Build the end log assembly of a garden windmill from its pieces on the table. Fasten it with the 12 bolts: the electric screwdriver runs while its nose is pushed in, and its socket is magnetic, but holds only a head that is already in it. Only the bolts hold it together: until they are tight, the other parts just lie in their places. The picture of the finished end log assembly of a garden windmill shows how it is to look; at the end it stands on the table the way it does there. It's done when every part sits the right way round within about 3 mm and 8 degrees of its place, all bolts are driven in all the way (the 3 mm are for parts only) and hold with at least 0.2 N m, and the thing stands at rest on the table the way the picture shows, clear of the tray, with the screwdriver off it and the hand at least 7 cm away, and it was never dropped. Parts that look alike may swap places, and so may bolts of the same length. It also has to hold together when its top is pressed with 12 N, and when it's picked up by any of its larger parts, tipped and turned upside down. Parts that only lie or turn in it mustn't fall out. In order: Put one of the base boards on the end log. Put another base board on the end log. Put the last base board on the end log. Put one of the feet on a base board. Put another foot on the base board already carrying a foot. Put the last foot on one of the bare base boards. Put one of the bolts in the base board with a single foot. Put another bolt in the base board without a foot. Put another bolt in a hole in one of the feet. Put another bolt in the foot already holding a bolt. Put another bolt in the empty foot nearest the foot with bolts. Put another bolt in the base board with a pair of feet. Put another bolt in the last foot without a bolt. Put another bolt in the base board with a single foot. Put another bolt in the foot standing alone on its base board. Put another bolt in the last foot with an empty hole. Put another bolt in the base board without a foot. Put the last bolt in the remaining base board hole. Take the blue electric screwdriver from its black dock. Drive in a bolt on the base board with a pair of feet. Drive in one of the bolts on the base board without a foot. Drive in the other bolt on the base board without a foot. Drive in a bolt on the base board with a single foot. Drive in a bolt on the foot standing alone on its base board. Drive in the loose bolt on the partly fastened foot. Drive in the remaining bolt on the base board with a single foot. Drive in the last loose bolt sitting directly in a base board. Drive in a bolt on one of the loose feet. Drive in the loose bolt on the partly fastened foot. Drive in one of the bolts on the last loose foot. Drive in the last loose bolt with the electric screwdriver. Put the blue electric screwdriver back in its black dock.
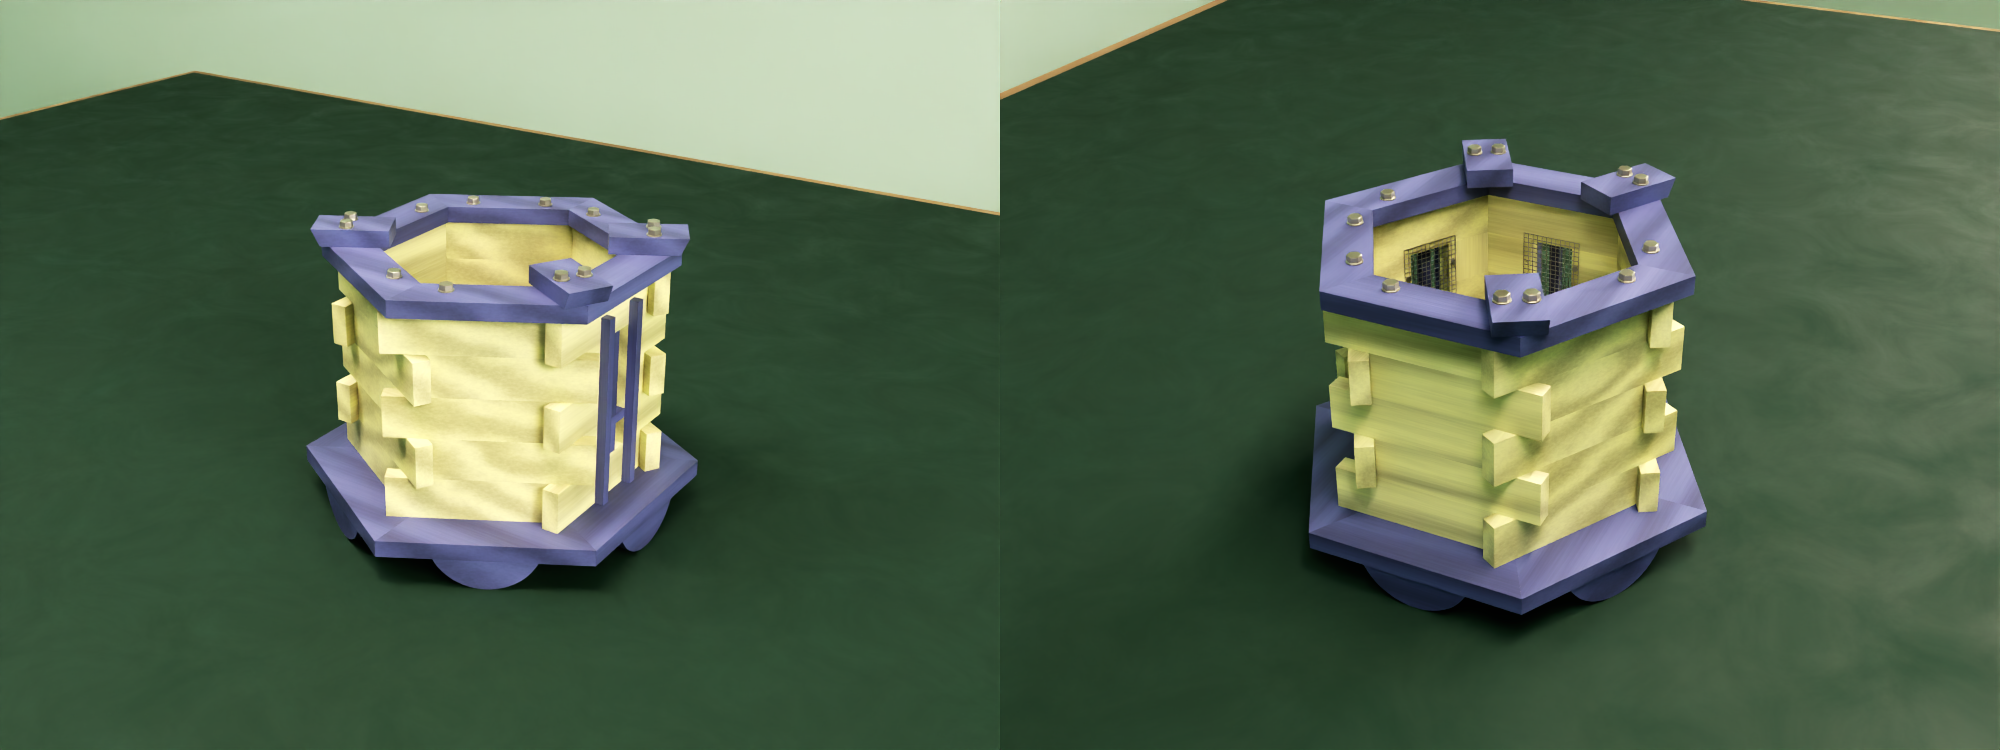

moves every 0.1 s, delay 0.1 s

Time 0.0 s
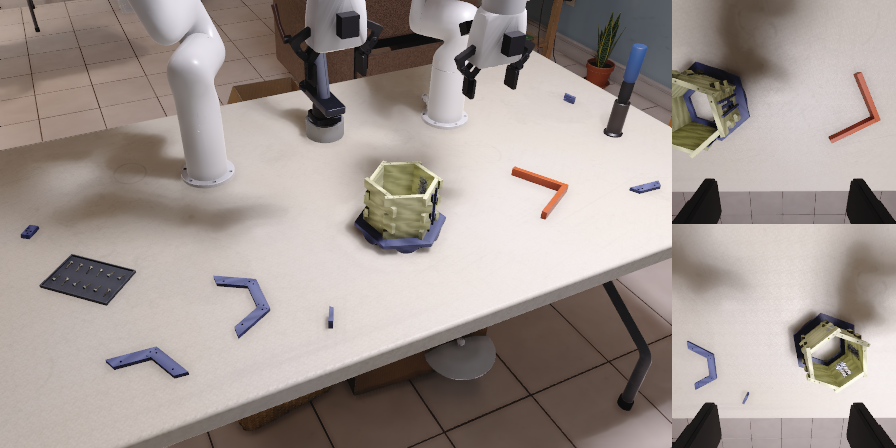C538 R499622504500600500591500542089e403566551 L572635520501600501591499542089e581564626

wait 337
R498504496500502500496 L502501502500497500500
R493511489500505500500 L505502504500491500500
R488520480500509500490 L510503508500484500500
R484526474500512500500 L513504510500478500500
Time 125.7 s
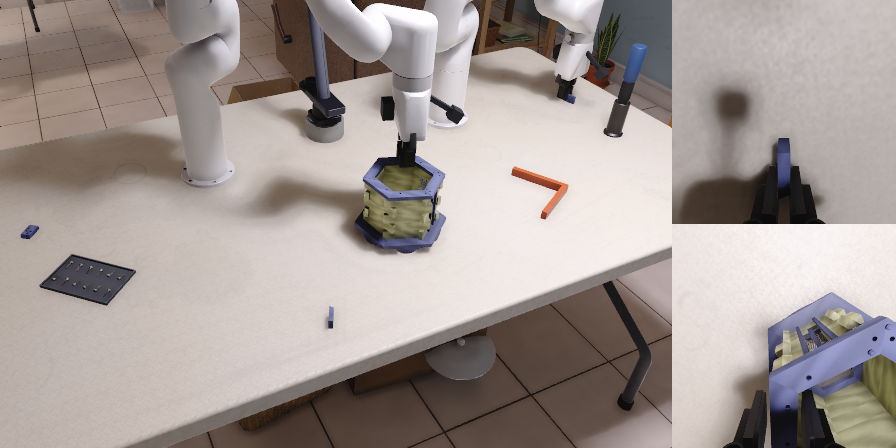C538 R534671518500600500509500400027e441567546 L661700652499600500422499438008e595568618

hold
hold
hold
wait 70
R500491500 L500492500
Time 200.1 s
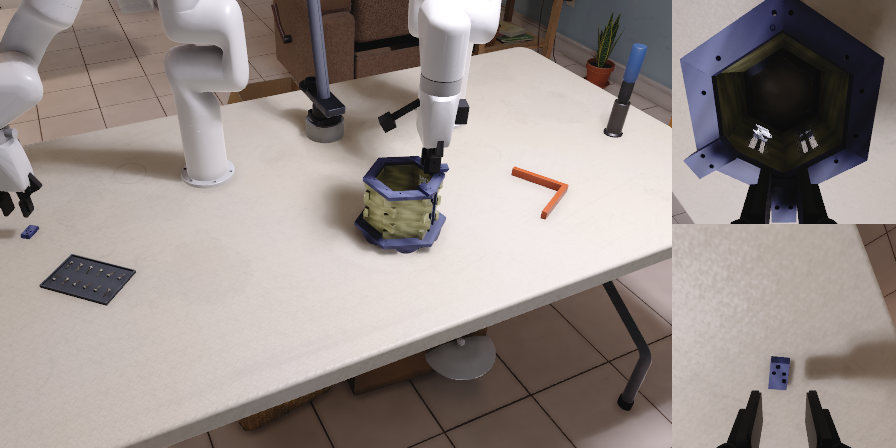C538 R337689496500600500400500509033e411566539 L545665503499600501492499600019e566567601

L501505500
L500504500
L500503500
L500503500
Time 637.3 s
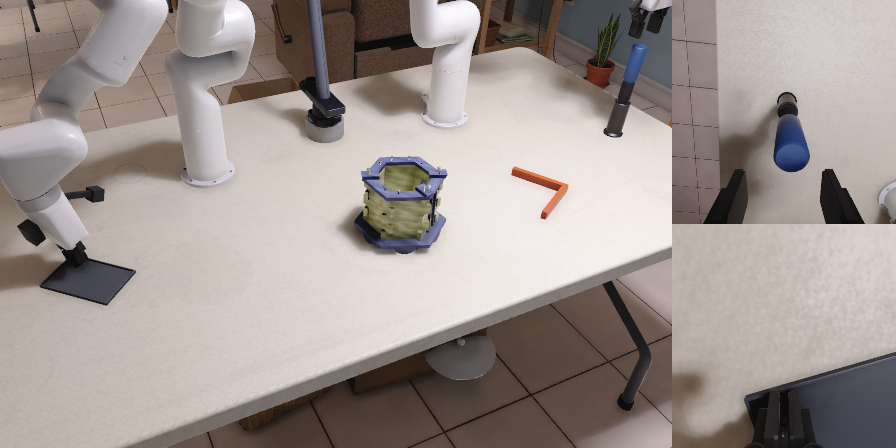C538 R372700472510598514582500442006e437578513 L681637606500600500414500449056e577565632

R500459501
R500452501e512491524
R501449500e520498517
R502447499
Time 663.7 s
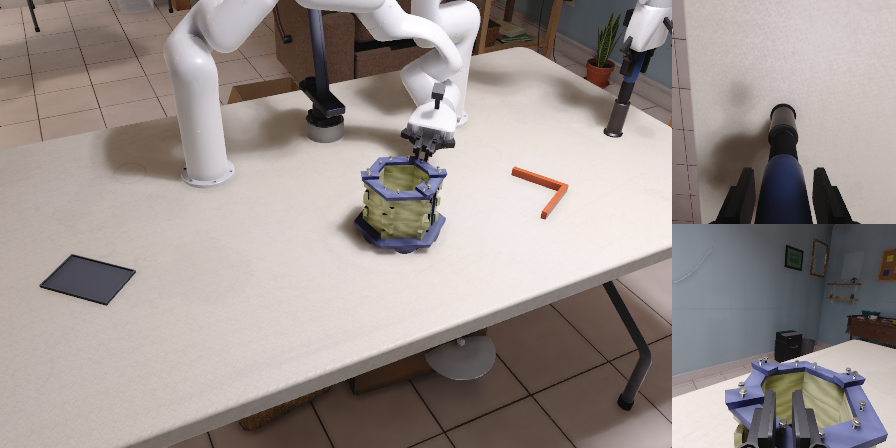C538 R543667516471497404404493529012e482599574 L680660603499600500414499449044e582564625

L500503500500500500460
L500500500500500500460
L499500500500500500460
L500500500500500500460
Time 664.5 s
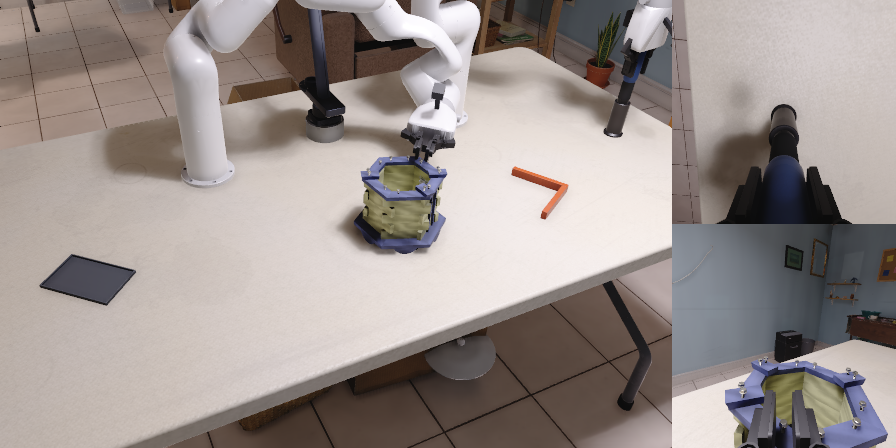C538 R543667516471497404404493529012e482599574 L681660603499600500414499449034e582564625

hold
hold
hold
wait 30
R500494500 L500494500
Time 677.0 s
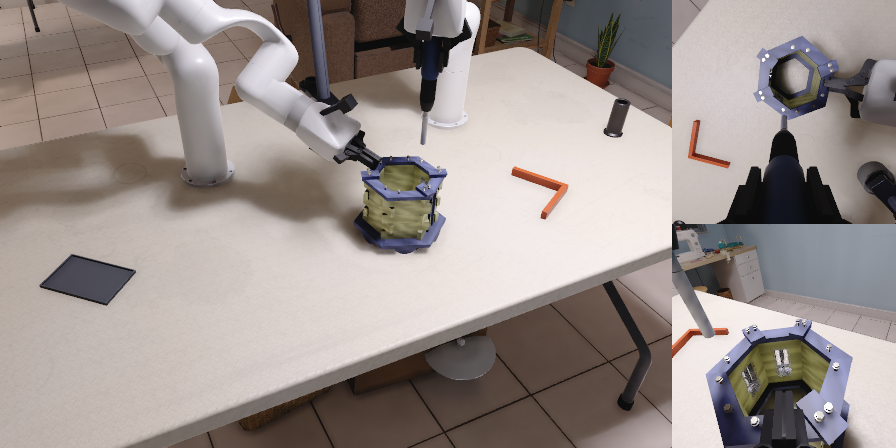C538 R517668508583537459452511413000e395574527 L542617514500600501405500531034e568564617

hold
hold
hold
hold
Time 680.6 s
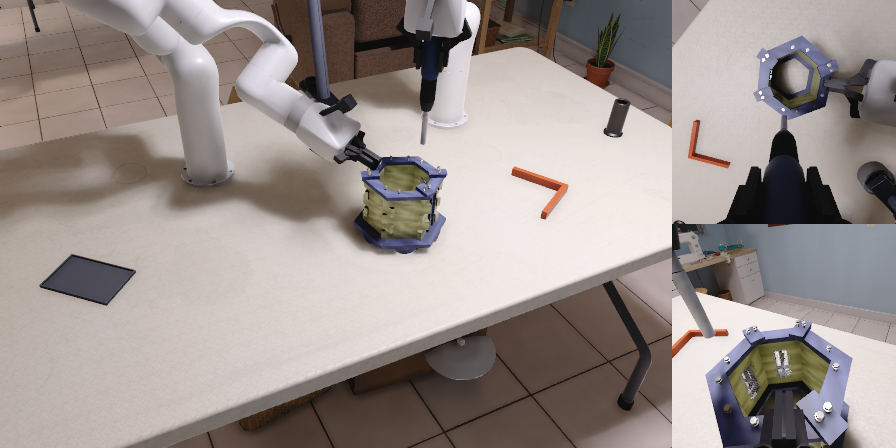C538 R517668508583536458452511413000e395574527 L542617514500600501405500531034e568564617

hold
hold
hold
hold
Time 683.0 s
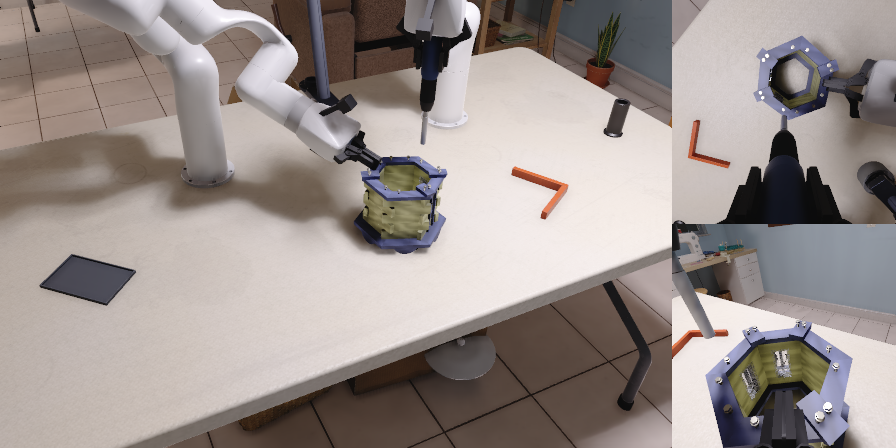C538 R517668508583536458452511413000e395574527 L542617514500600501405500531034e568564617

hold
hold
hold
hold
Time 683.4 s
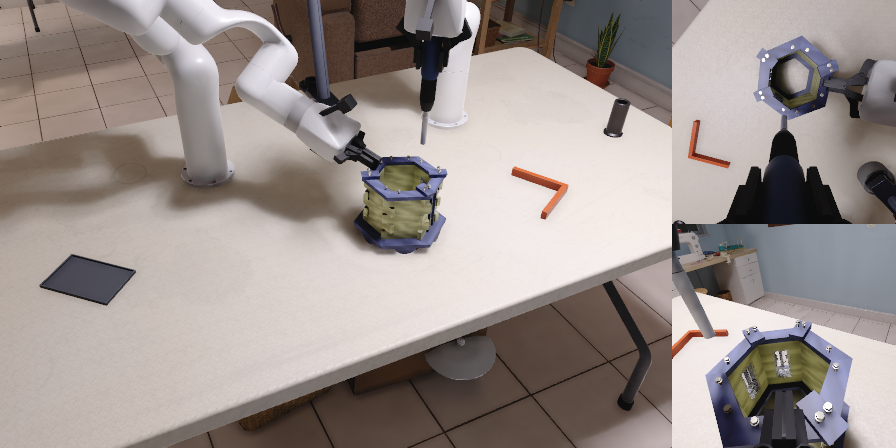C538 R517668508583536458452511413000e395574527 L542617514500600501405500531034e568564617

hold
hold
hold
hold
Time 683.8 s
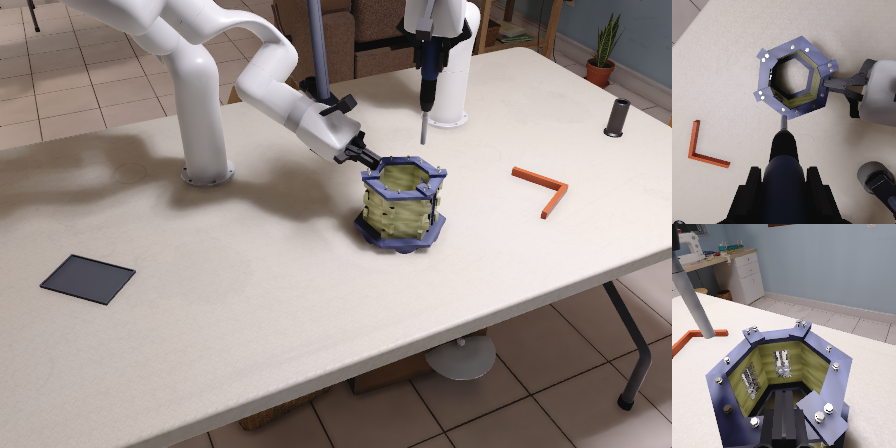C538 R517668508583536458452511413000e396574527 L542617514500600501405500531034e568564617

hold
hold
hold
hold
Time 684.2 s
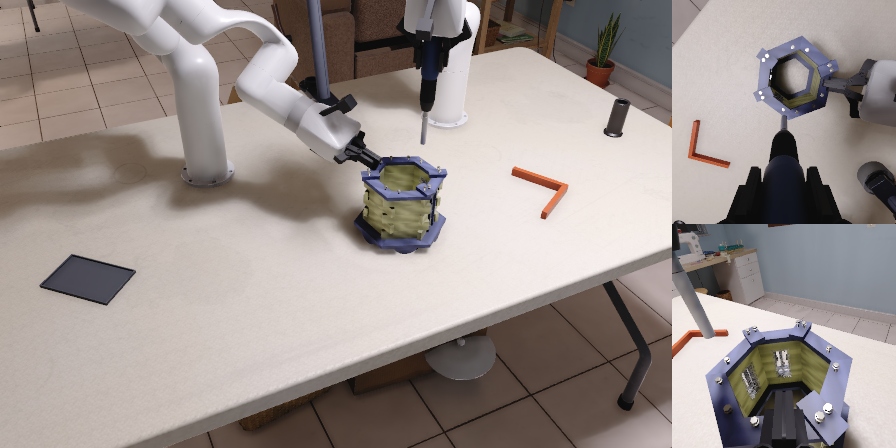C538 R517668508583536458452511413000e396574527 L542617514500600501405500531034e568564617

hold
hold
hold
hold
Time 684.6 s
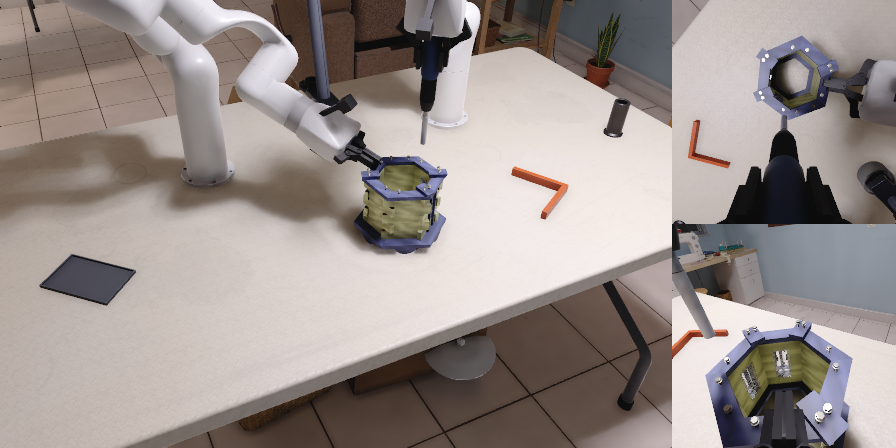C538 R517668508583536458452511413000e396574527 L542617514500600501405500531034e568564617

hold
hold
hold
hold
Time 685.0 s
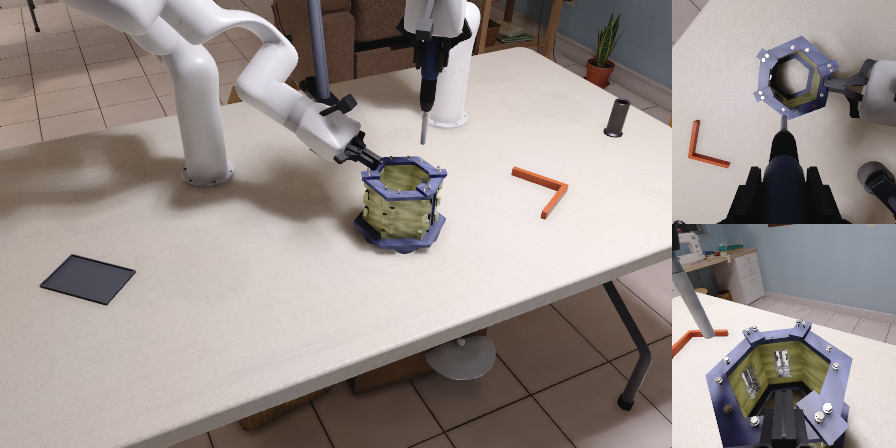C538 R517668508583536458452511413000e396574527 L542617514500600501405500531034e568564617

hold
hold
hold
hold
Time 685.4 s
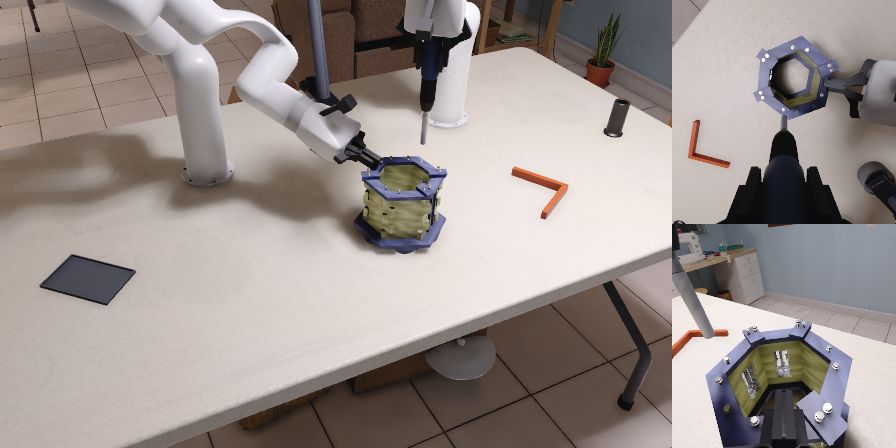C538 R517668508584536458452511413000e396574527 L542617514500600501405500531034e568564617

hold
hold
hold
hold
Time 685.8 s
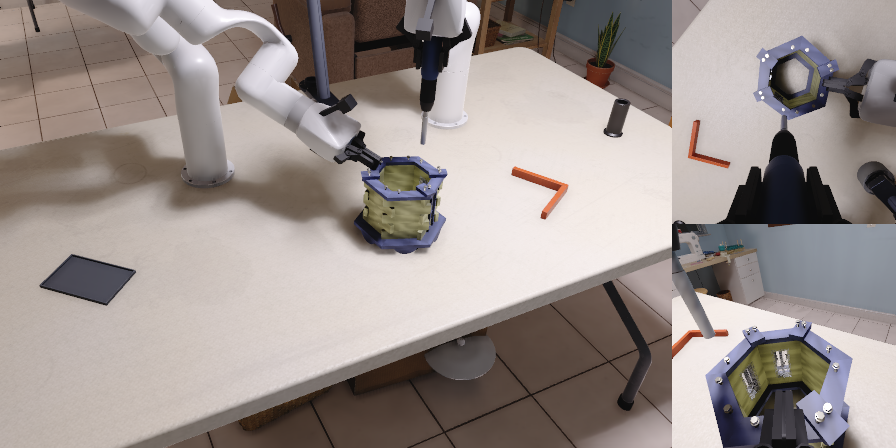C538 R517668508584536458452511413000e396574527 L542617514500600501405500531034e568564617

hold
hold
hold
hold
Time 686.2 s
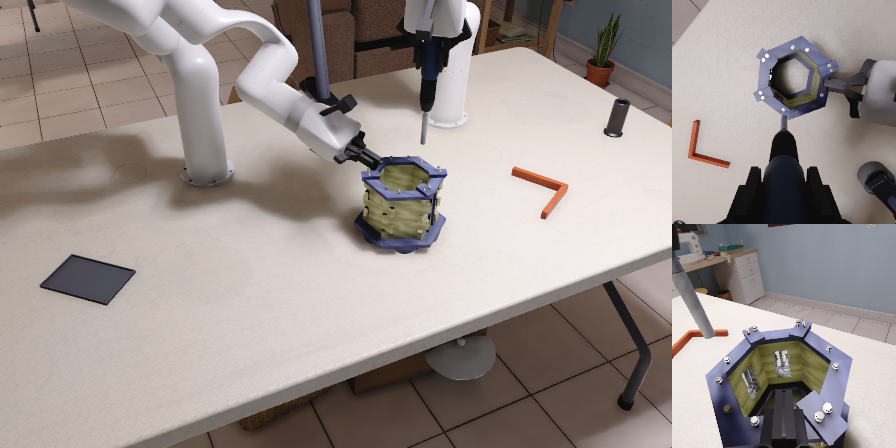C538 R517668508584536458452511413000e396574527 L542617514500600501405500531034e568564617

hold
hold
hold
hold
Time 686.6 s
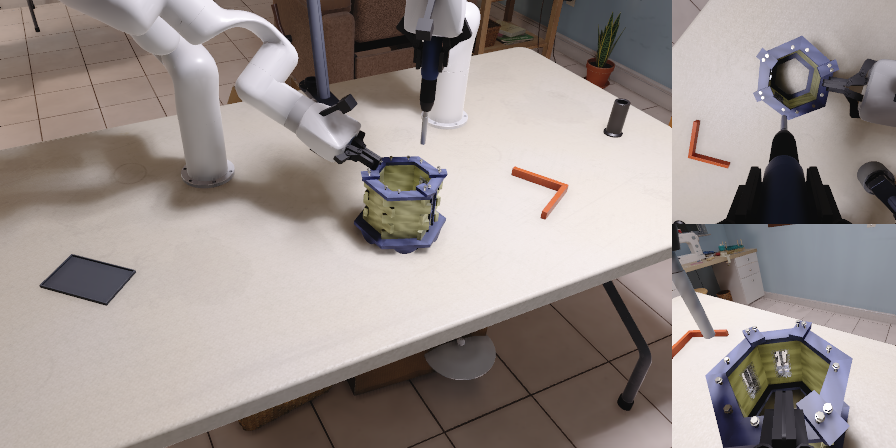C538 R517668508584536458452511413000e396574527 L542617514500600501405500531034e568564617

hold
L500500500
L500508498
L500516497
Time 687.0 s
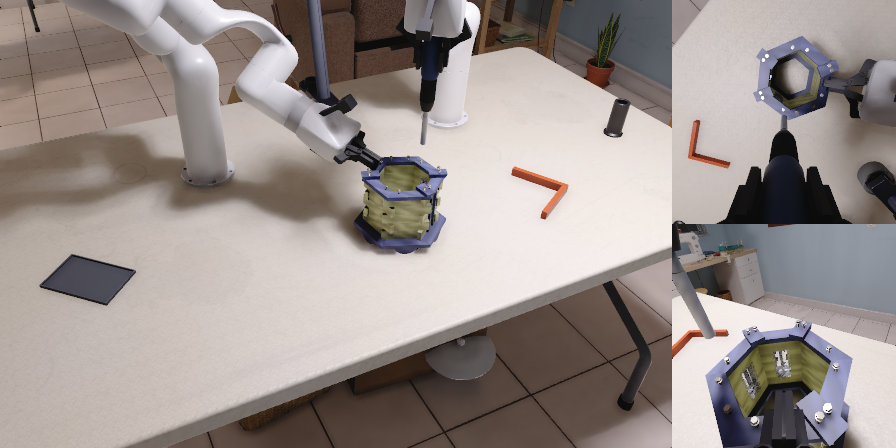C538 R517668508584536458452511413000e396574527 L542618514500600501405500531034e568564617

L500518497
L499513499
L499507499
L500504500
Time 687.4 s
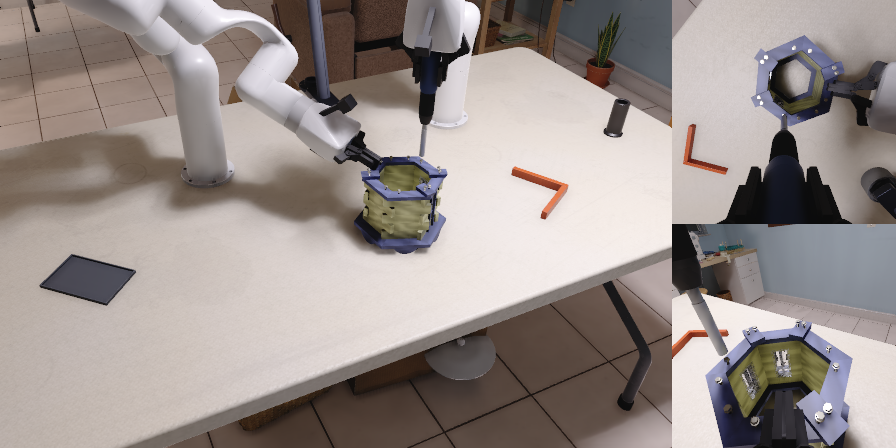C538 R517668508584536458452511413000e396574527 L542624513500600501405500531034e568564616

hold
hold
hold
hold
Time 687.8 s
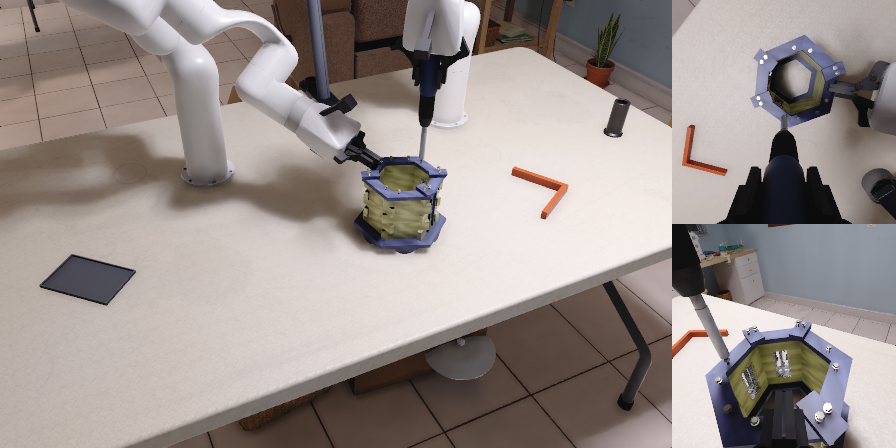C538 R517668508584536458452511413000e396574527 L542625513500600501405500531034e568564616

hold
hold
hold
hold
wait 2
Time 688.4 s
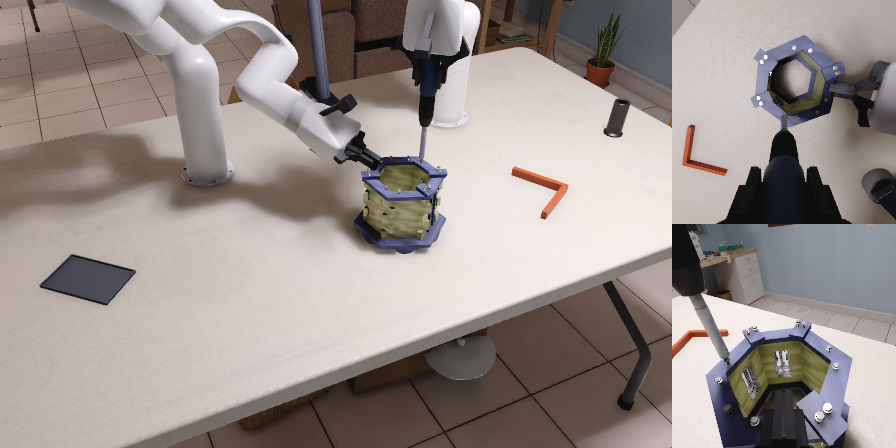C538 R517668508584536458452511413000e396574527 L542625513500600501405500531034e568564616

hold
hold
hold
hold
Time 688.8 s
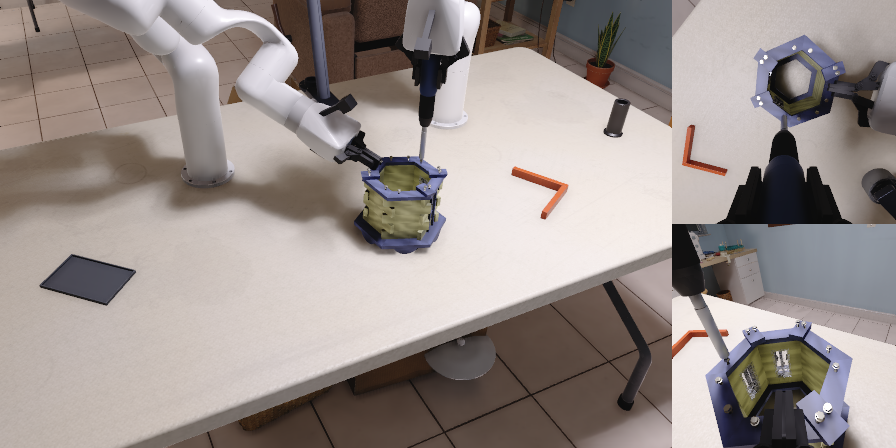C538 R517668508584536458452511413000e396574527 L542625513500600501405500531034e568564616

hold
hold
hold
hold
hold
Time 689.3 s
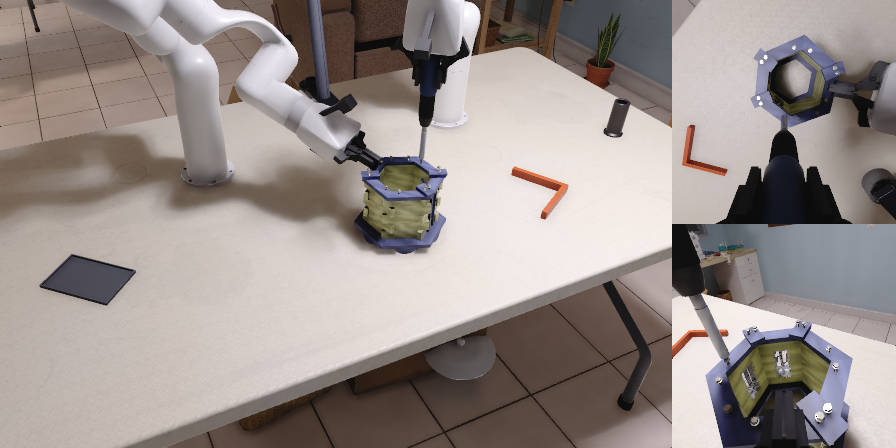C538 R517668508584536458452511413000e396574527 L542625513500600501405500531034e568564616

hold
hold
hold
hold
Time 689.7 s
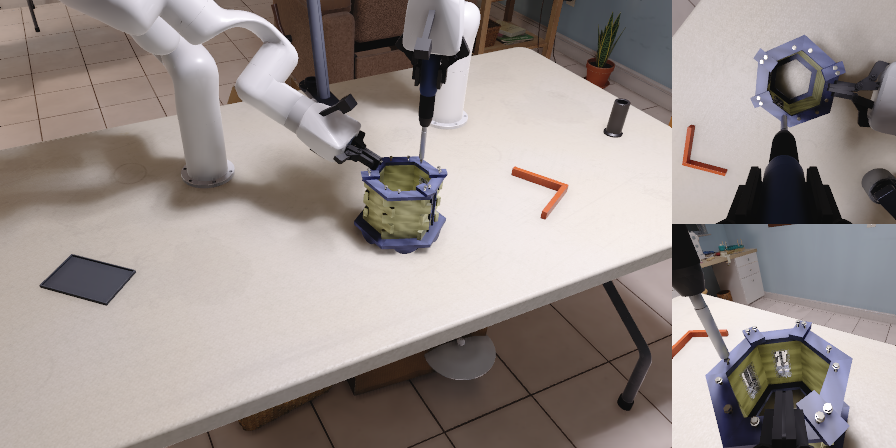C538 R517668508584536458452511413000e396574527 L542625513500600501405500531034e568564616

hold
hold
hold
hold
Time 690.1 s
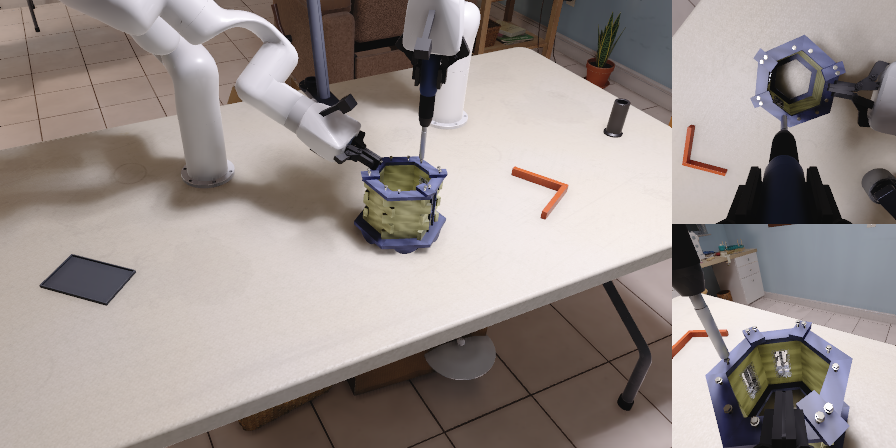C538 R517668508584536458452511413000e396574527 L542625513500600501405500531034e568564616

hold
hold
hold
hold
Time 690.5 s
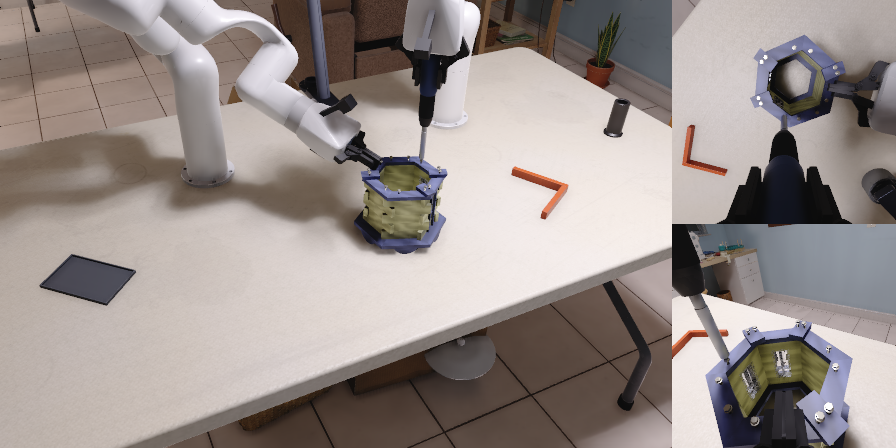C538 R517668508584536458452511413000e396574527 L542625513500600501405500531034e568564616

hold
hold
hold
hold
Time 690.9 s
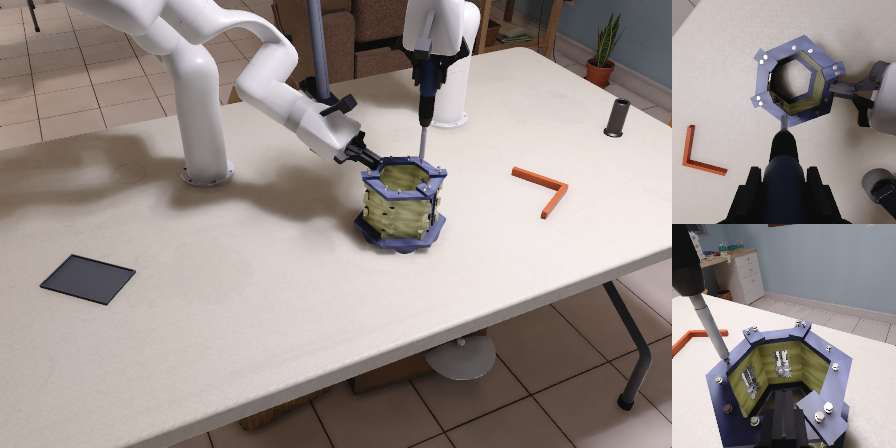C538 R517668508584536458452511413000e396574527 L542625513500600501405500531034e568564616

hold
hold
hold
hold
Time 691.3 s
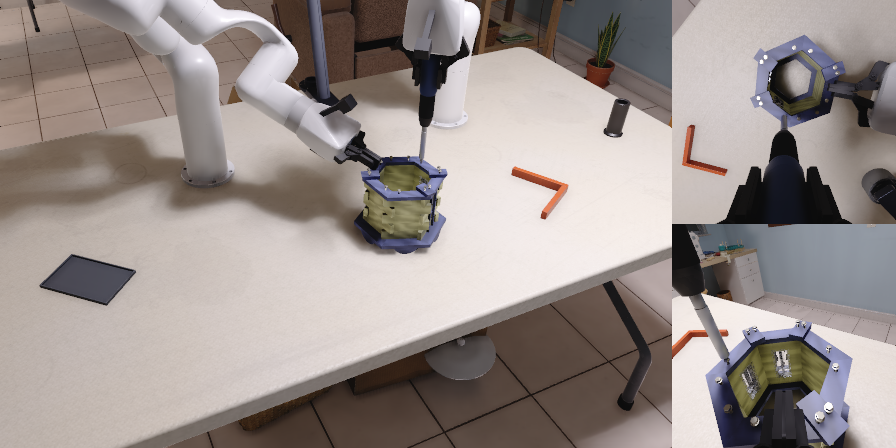C538 R517668508584536458452511413000e396574527 L542625513500600501405500531034e568564616

hold
hold
hold
hold
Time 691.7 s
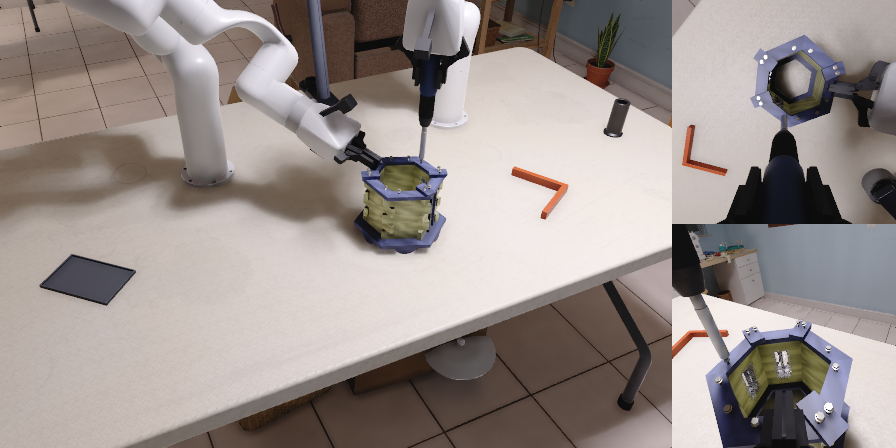C538 R518668508584536458452511413000e396574527 L542625513500600501405500531034e568564616

hold
hold
hold
hold
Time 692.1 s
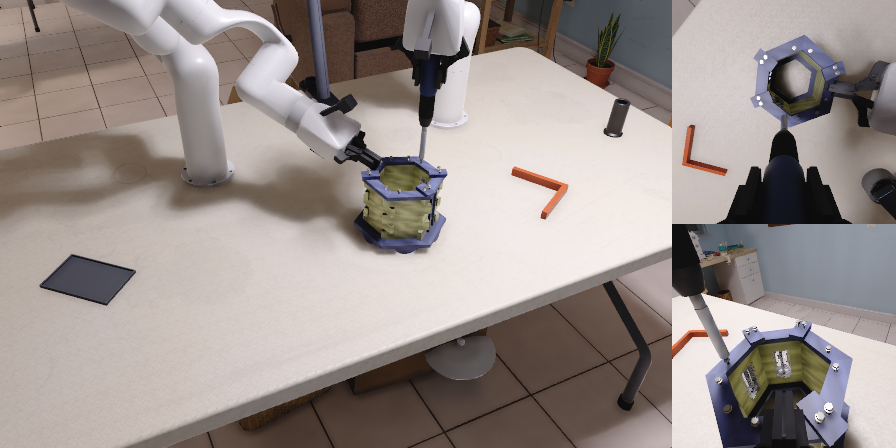C538 R518668508584536458452511413000e396574527 L542625513500600501405500531034e568564616

hold
hold
hold
hold
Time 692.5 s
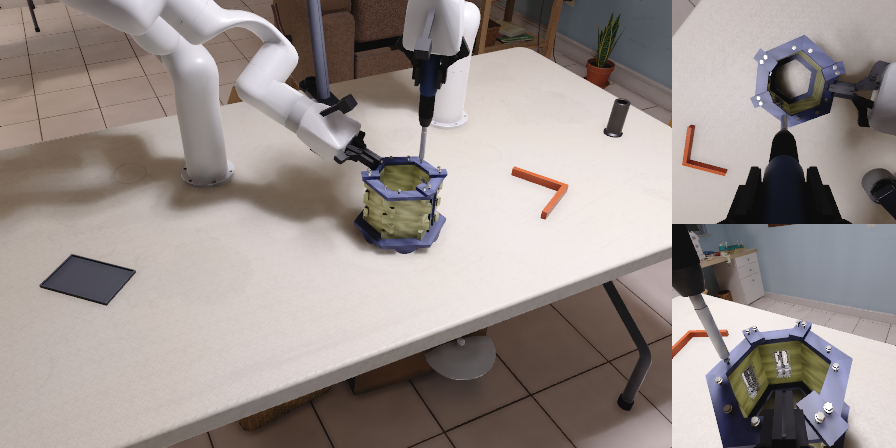C538 R518668508584536458452511413000e396574527 L542625513500600501405500531034e568564616

hold
hold
L500500501
L501501501
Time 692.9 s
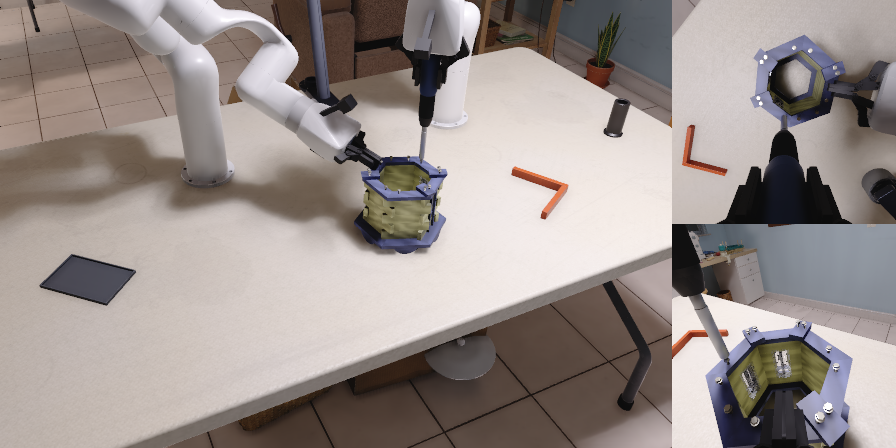C538 R518668508584536458452511413000e396574527 L542625513500600501405500531034e568564616

hold
L500500500
L500500500
L500501500
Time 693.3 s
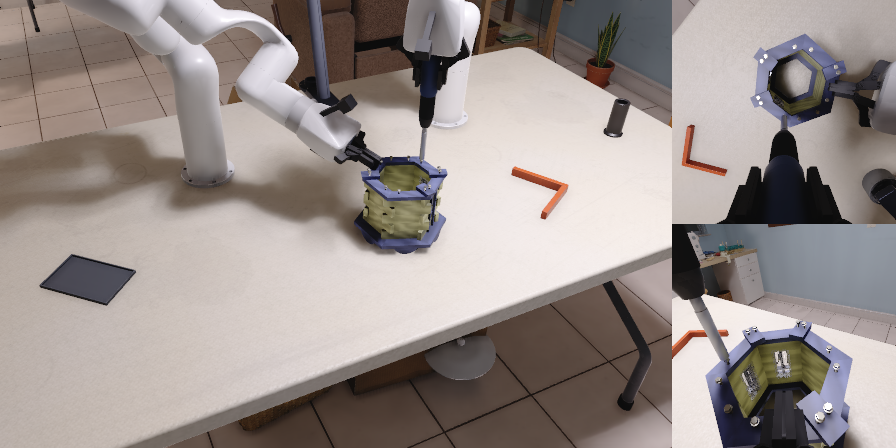C538 R518668508584536458452511413000e396574527 L542626513500600501405500531034e568564617

hold
L500500500
L500501500
hold
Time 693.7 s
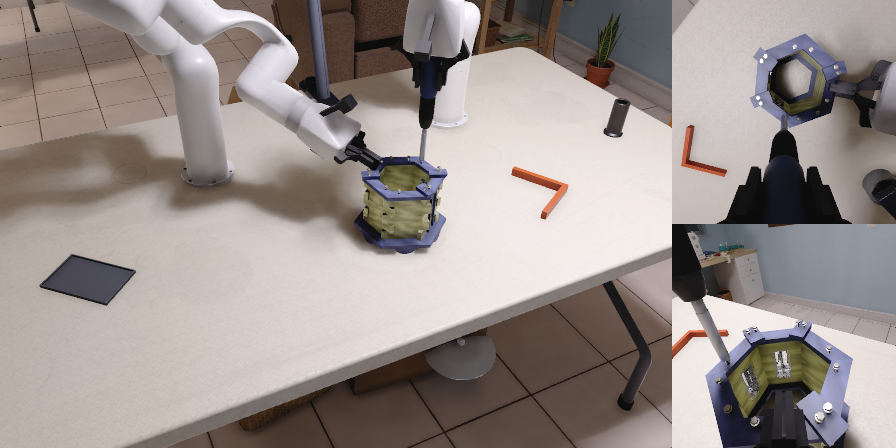C538 R518668508584536458452511413000e396574527 L542626513500600501405500531034e568564617

L500502500
hold
hold
hold
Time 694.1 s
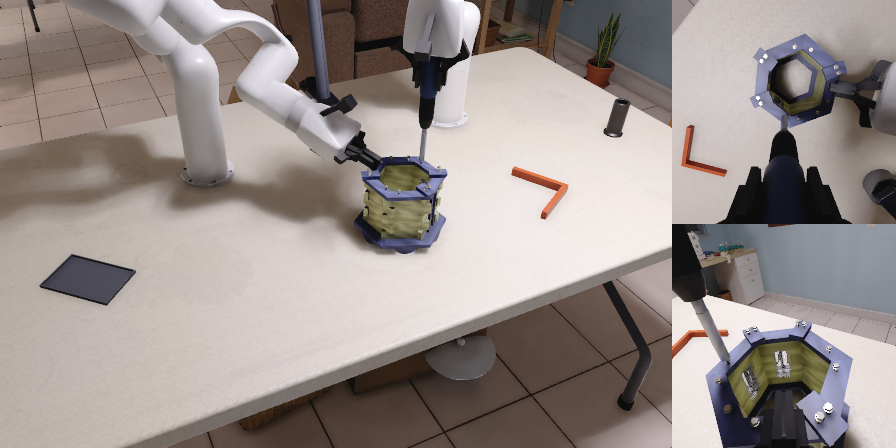C538 R518668508584536458452511413000e396574527 L542626513500600501405500531034e568564617

hold
hold
L500501500
hold
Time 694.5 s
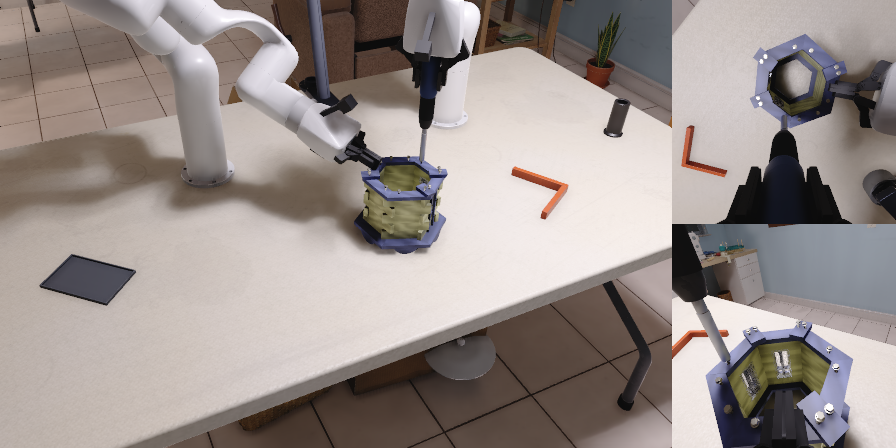C538 R518668508584535458452511413000e396574527 L542626513500600500405500531034e568564617

hold
hold
L500500500
hold
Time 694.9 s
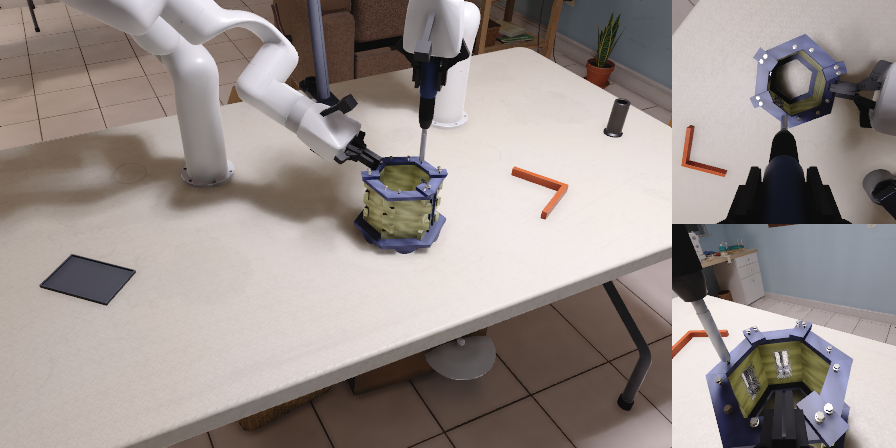C538 R518668508584536458452511413000e396574527 L542626513500600501405500531034e568564617

hold
hold
L500499500
hold
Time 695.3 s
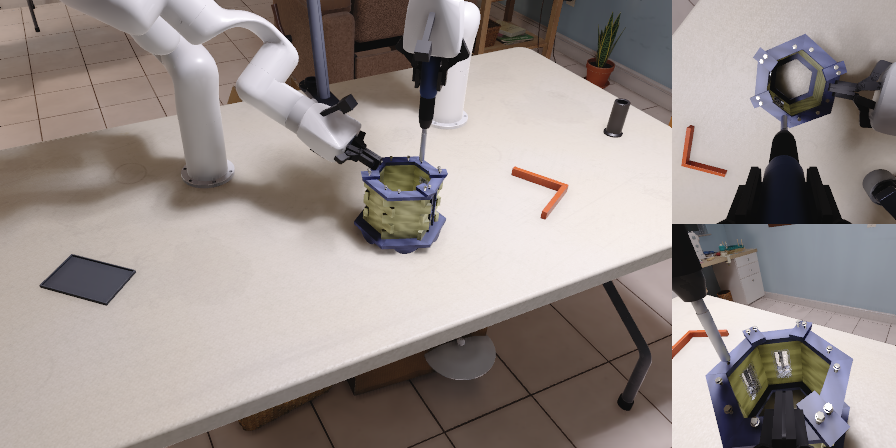C538 R518668508584536458452511413000e396574527 L542626513500600501405500531034e568564617

L500500500
hold
L500499500
hold
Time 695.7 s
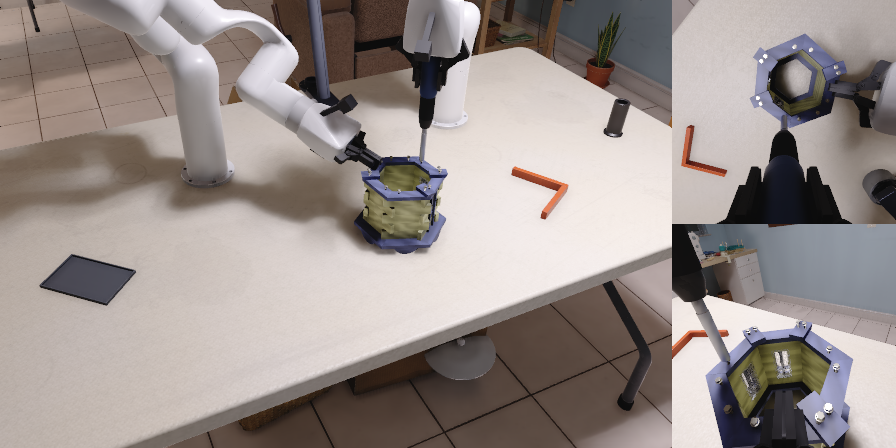C538 R518668508584536458452511413000e396574527 L542626513500600501405500531034e568564617

L500500500
hold
hold
hold
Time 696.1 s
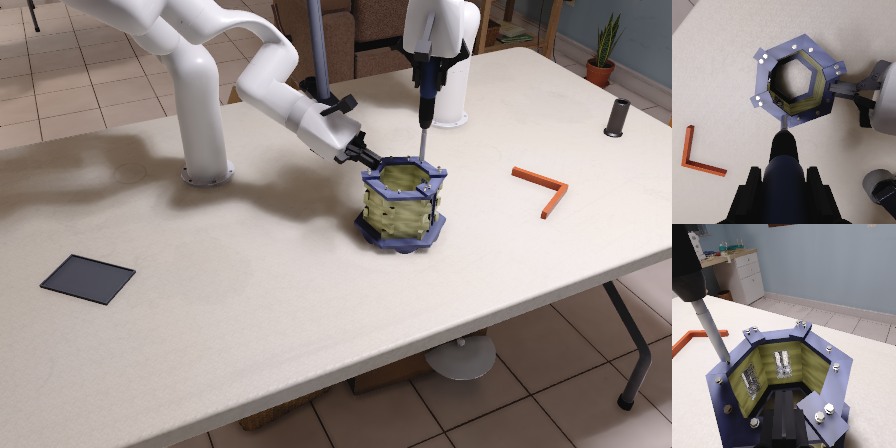C538 R518668508584536458452511413000e396574527 L542626513500600501405500531034e568564617

hold
hold
hold
hold
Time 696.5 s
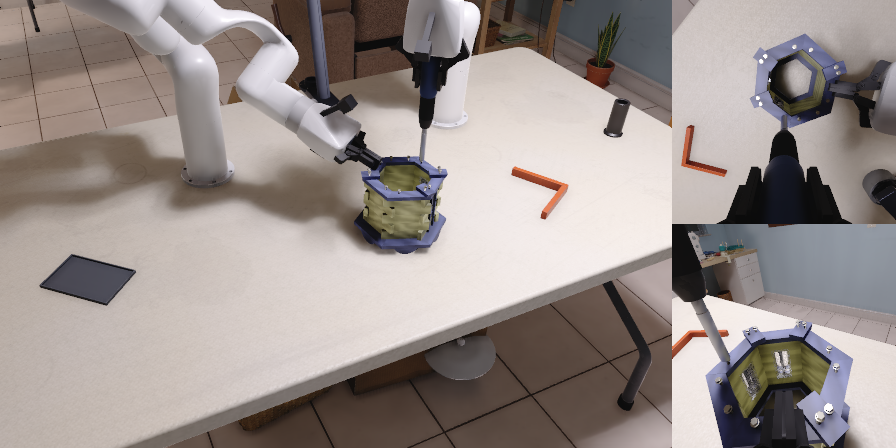C538 R518668508584536458452511413000e396574527 L542626513500600501405500531034e568564617

hold
hold
hold
hold
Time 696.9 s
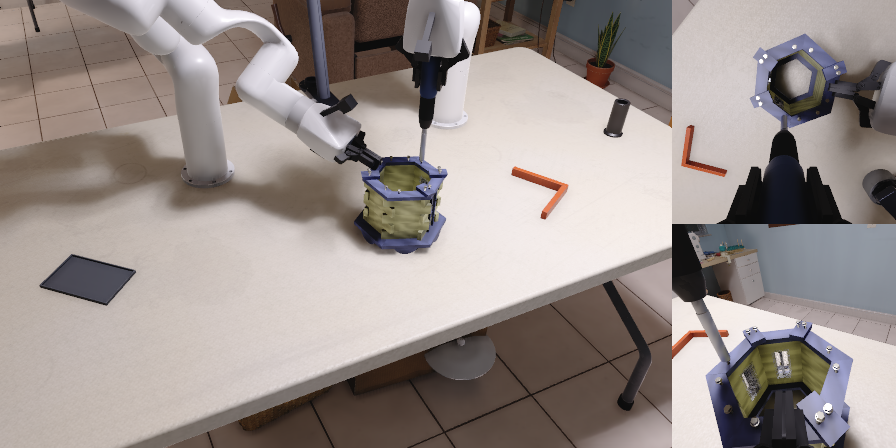C538 R518668508584535458452511413000e396574527 L542626513500600501405500531034e568564617

hold
hold
hold
hold
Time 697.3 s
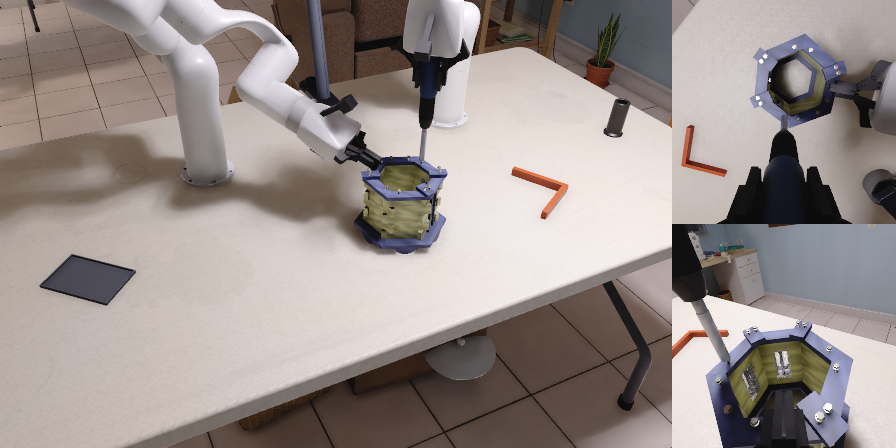C538 R518668508584536458452511413000e396574527 L542626513500600501405500531034e568564617

hold
hold
hold
L501500499
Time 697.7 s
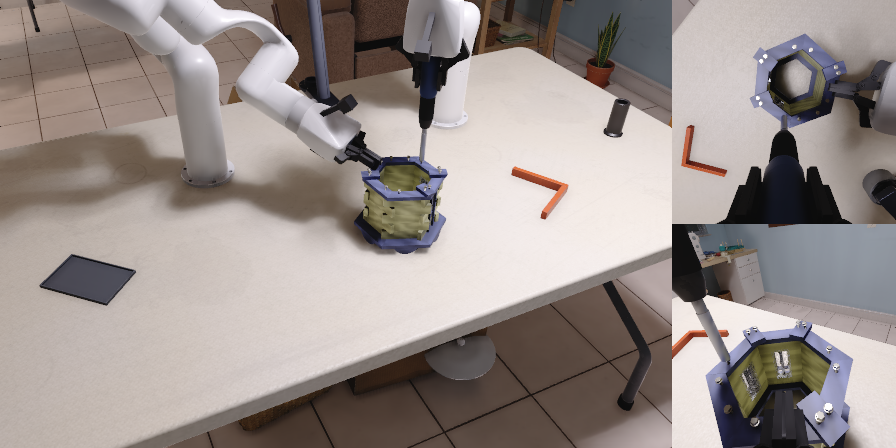C538 R518668508584536458452511413000e396574527 L542626513500600501405500531034e568564617

hold
L502500499
hold
hold
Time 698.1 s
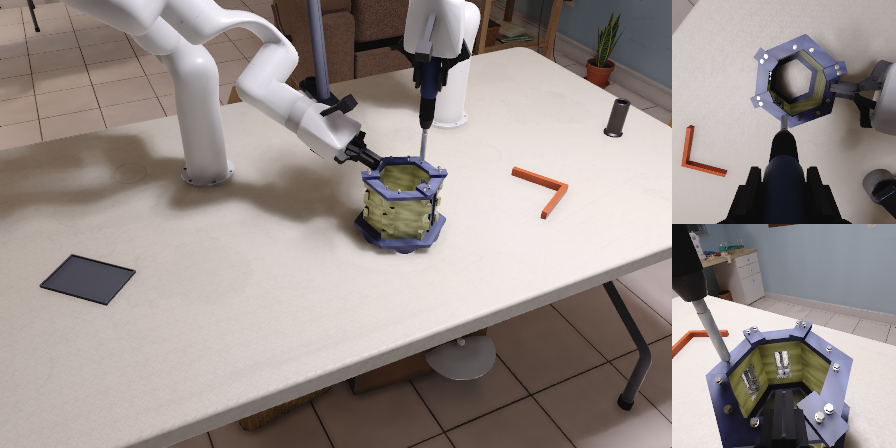C538 R518668508584535458452511413000e396574527 L542627513500600501405500531034e568564616

L499498500
L498499501
hold
L499500501
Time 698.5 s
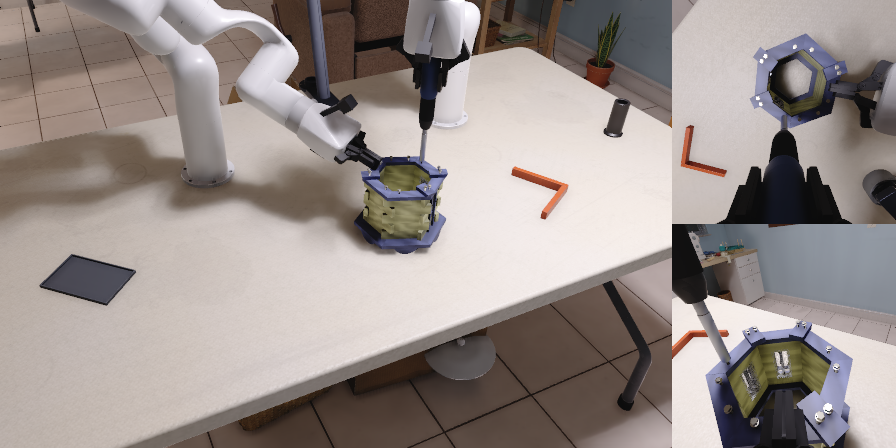C538 R518668508584535458452511413000e396574527 L542627513500600501405500531034e568564617

hold
hold
hold
hold
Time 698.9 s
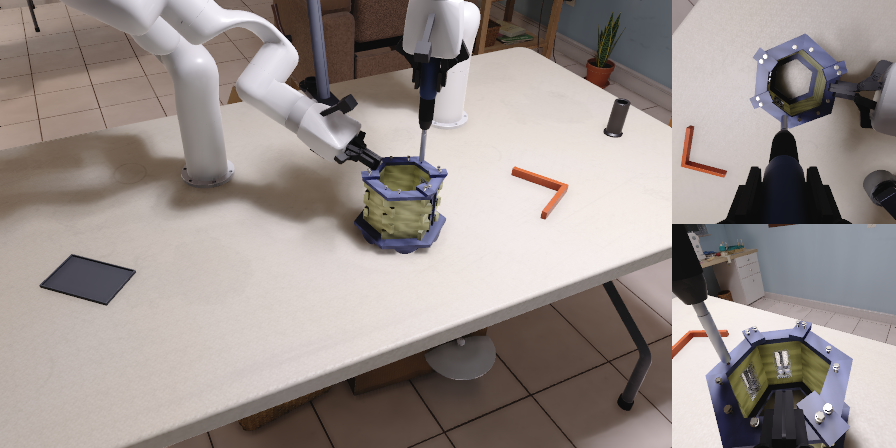C538 R518668508584536458452511413000e396574527 L542627513500600500405500531034e568564617

hold
L500500500
hold
hold
